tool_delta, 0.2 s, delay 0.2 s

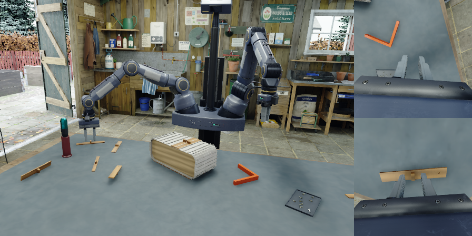R -496 537 1377, 0 100 0, -95 0 -32, 34. L 423 313 1121, 0 100 0, 70 -1 71, 24. Base. Camera 567, 1 28 96, 100 -3 0

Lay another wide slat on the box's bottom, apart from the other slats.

R501501510500500500500 L500500500500500500500
